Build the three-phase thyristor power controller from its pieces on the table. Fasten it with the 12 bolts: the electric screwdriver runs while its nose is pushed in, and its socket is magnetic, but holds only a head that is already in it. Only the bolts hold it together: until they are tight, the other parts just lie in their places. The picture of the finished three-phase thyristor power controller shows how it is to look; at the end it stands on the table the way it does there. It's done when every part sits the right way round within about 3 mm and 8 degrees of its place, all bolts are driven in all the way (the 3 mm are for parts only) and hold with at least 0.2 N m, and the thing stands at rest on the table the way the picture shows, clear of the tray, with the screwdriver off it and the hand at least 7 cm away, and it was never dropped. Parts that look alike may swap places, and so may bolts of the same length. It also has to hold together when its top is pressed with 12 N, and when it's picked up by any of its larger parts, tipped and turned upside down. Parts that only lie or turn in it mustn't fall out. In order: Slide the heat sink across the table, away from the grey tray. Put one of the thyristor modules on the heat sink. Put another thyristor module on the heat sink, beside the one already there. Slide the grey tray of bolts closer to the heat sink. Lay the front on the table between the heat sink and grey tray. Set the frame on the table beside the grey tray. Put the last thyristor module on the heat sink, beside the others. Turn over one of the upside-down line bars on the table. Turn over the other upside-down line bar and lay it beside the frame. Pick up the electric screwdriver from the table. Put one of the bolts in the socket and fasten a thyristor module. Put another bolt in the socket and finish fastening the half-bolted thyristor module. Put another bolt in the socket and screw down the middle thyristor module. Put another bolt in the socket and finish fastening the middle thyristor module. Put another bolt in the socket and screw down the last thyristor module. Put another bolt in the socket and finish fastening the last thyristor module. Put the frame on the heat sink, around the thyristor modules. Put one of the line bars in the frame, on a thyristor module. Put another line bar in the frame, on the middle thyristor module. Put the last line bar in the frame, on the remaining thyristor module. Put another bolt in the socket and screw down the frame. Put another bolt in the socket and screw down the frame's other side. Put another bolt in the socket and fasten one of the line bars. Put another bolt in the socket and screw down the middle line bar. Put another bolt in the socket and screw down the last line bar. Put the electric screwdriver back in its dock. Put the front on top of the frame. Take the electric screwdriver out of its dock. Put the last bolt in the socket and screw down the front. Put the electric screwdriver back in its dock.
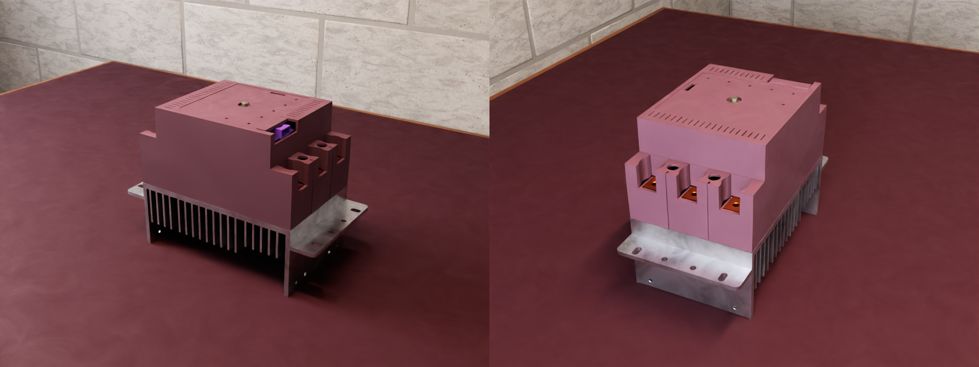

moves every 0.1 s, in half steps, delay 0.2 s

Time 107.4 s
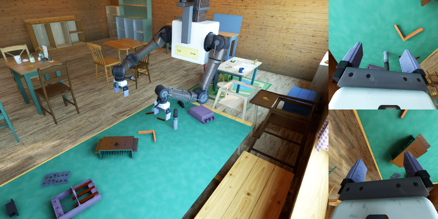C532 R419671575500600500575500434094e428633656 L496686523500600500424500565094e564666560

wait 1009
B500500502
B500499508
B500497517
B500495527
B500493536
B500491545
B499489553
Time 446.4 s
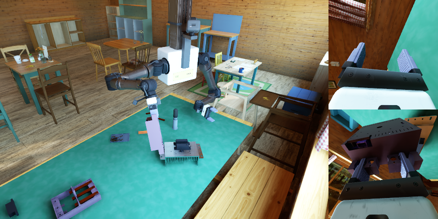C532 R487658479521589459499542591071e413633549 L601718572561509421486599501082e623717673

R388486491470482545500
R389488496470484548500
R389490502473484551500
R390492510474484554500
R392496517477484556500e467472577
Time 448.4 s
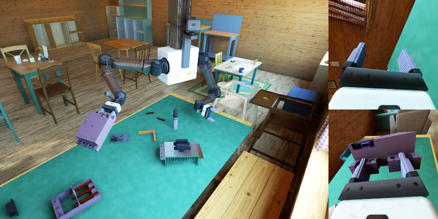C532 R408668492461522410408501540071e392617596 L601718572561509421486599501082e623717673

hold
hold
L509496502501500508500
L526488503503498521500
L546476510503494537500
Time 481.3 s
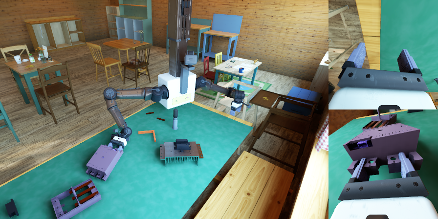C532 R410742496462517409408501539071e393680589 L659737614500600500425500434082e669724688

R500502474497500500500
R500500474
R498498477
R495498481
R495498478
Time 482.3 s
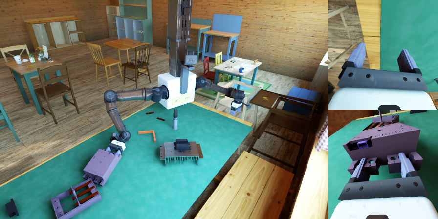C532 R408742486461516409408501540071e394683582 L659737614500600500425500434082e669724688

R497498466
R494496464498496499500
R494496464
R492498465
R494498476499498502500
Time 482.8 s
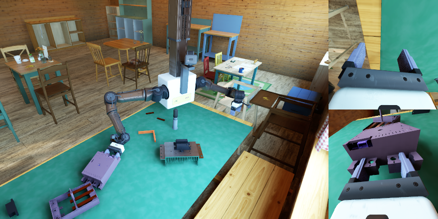C532 R408743479462516409408501539071e395684579 L659737614500600500425500434082e669724688

hold
hold
hold
hold
hold
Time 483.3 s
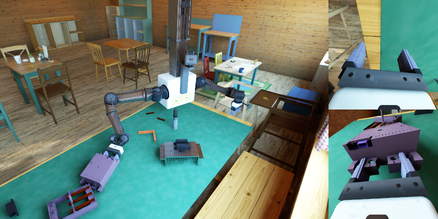C532 R407743476463516408407501538071e396685577 L659737614500600500425500434082e669724688

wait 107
R500498490
R501498480
R503500471
R505500465498498499500
R507500464
R507498464500496500500
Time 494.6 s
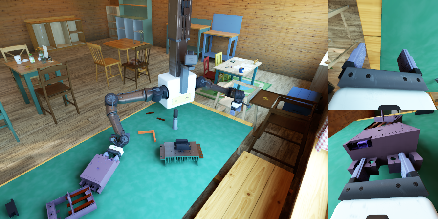C532 R408743473462516409408501538071e397686575 L659737614500600500425500434082e669724688

R507500464
R508500465
R508500465
R507500464
R508500465
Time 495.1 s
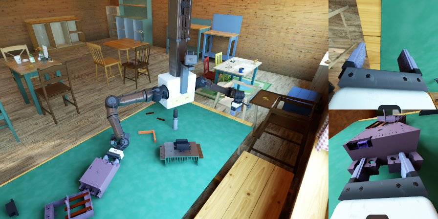C532 R409743466463515408407501538071e399688569 L659737614500600500425500434082e669724688

R505500465500496500500
R505500463
R505498465
R507498464
R507498464500496497500
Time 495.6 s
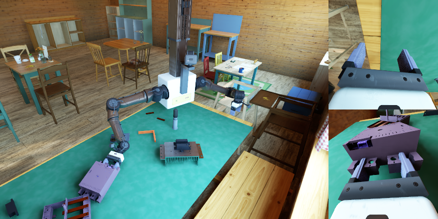C532 R411744459463515408407500537072e402691564 L659737614500600500425500434082e669724688

R504498467
R502498478500496500500
hold
hold
hold
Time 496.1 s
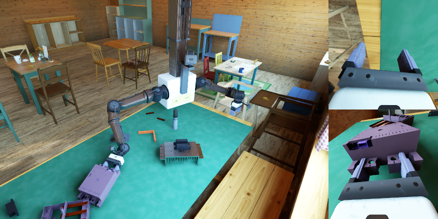C532 R413743453464515408407500537071e405692560 L659737614500600500425500434082e669724688

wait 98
R497500500
R493500502 B500500502
R485500506500502500500 B500500505
R478498511 B500500507
R473498514501504498500 B500500509
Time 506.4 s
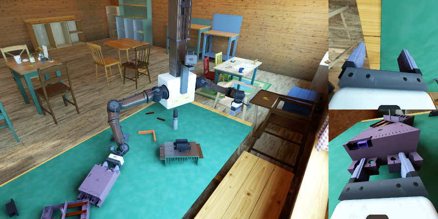C532 R412743453465515408407500536071e405692560 L659737614500600500425500433082e669724688

R468500517500504500500 B500500511
R461500522498506499500 B500500514
R456500525498506499500 B500500516
R451500527500508500500 B500500517
R447500529500508500500e481492529 B499500519
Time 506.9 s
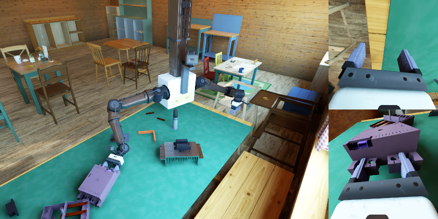C532 R412743453465515408407501536071e406690559 L660737620500600500428500430082e668724693

R442498532501508498500 B499500520
R438498537500508500500 B500500522
R435500537500510500500 B500500523
R435500537498512499500e482490532 B500500524
R434500539500510500500 B500500524
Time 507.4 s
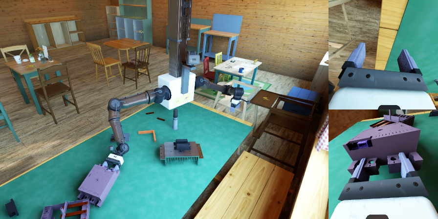C532 R412743453465515407406500535071e408687558 L662737629500600499433500426082e664725703

R433500540500510500500 B500500524
R433500540500510500500 B500500524
R433498540501510498500 B500500524
R434498539501510498500e482490534 B500500524
R435500537500510500500 Le499494502 B499500524
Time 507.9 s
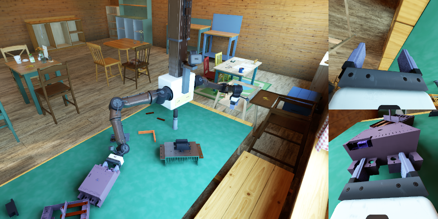C532 R412743453465515408407500536071e411684556 L663737640500600500440500420082e659725715

R439500535498510499500e484492528 B499500523
R442500532500508500500 B500500521
R446502531500508500500 B500500519
R451498527501508498500 B500500518
R456498525501506498500 B500500517
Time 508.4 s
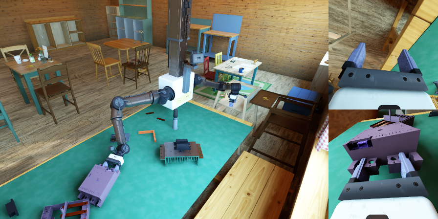C532 R412744453465514407407500535071e415681554 L664737653500600500447500415082e653724726

R460500524500506500500e488496521 B500500515
R466500519500504500500 B500500513
R473500514500504500500 B500500510
R478500511 B500500508
R484498507 B500500506
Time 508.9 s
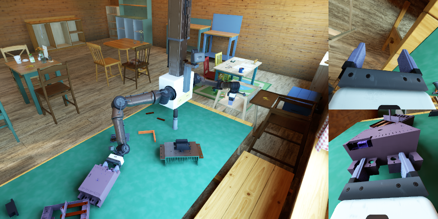C532 R412743453464515408407500536071e418679553 L663737660501600500452500412082e648723734

R491498505501500498500 B500500504
hold
R501500498
hold
hold
hold
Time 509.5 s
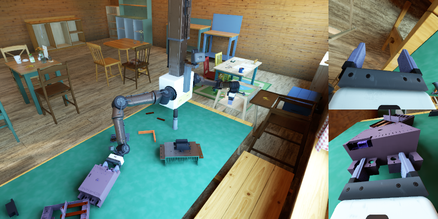C532 R412743453464515408407500536071e419678552 L663737663501600500453500412082e647723736

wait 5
R500498500497500500500
hold
hold
R498496499500500500500 L500498500
Re495506509
Re494514513 Le511506499
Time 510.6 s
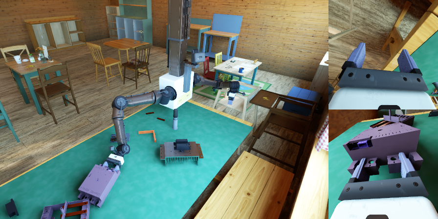C532 R413743453464514408407501536071e419678552 L663737663501600500453500412082e647723736

Re494518516
Re493518518 Le516504500
Re493518518
Re496520517 Le513498503
Re497520516
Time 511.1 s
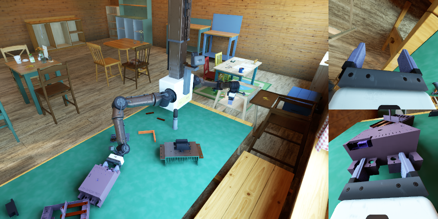C532 R412743453464515408407500536071e417682555 L663737663501600500453500412082e649725736

Re497520516 Le512500502
Re498518514
R500500500 L500500500e507498504
hold
Re498508506
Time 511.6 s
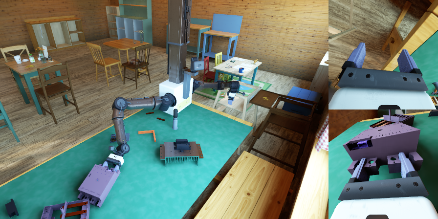C532 R412743453464515408407500536071e417686559 L663736663501600500453500412082e652726736

hold
hold
hold
hold
hold
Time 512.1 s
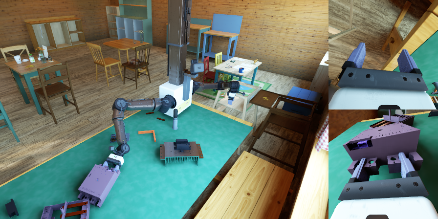C532 R412743453464515408407501536071e416688560 L663737663501600500453500412082e653726735

hold
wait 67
R504500508
R507500519497500500500
R501502527
R489502529
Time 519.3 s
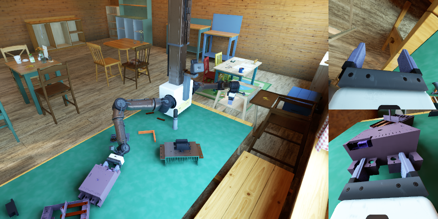C532 R413743454464515408407500536071e416688561 L663737662501600500453500412082e653726736

R467500527
R448498525500504500500
R438498524
R438500524e489508532
R438500519 Le500496503
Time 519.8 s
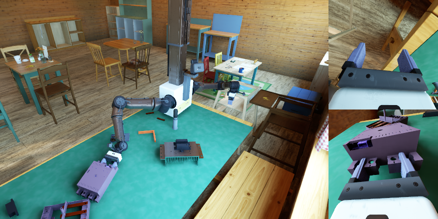C532 R406744461464514408407501536071e414687567 L663737663501600500453500412082e653726736

R437500513500504500500
R435498500500508500500
R436502489497508500500
R437500482
R438500480500506500500
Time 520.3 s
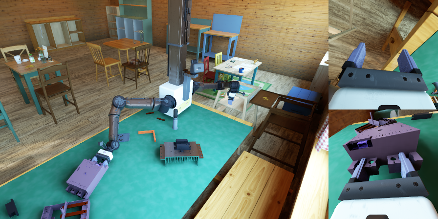C532 R390744464462514409408501539071e411690573 L663737663501600500453500412082e653726736

R439500483500508500500
R439498483500508500500
R443498484500508500500
R447500485
R469500484499504502500
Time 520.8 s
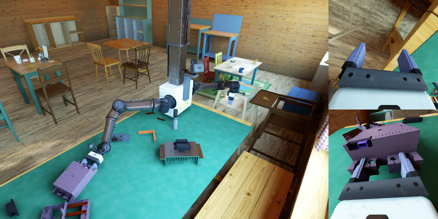C532 R374744459458514411410501543071e412696569 L663737663501600500453500412082e653726736

R487500484
R504500483
R511500481
R515498479
R515496479500498500500
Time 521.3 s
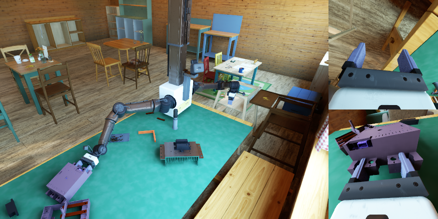C532 R369744455455513412411501546071e413700564 L663737663501600500453500412082e653726736

R516498477
R519498471
R522498467500494500500
R525496464
R527498465498490499500
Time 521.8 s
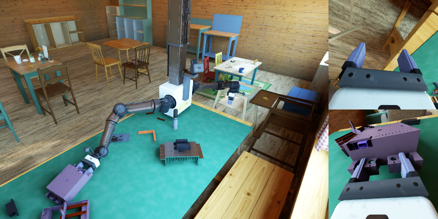C532 R371744451452513413412500548071e415698559 L663737663501600500453500412082e653726736

R527500468498492499500
R527500468
R528498466
R529498465500488500500
R531498466
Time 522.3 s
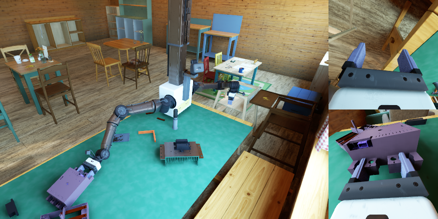C532 R375744445453513413412501548072e418699554 L663737663501600500453500412082e653726736

R528498469
R528496466
R529496465
R528498466500490497500
R522498474
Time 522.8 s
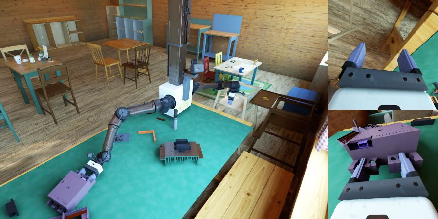C532 R379744438454513412411500546072e421700549 L663737663501600500453500412082e653726736

R517498483
R512498489500490500500e494514508
hold
hold
hold
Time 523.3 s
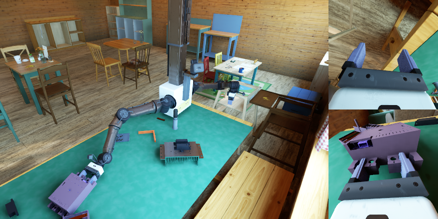C532 R382744435455513411411500545072e422701546 L663737663501600500453500412082e653726736

hold
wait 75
R512498492 B501500499
R520498488500492500500 B502500496
R530500483500490500500 B503500492
R536498478500488500500 L503500497 B505499489
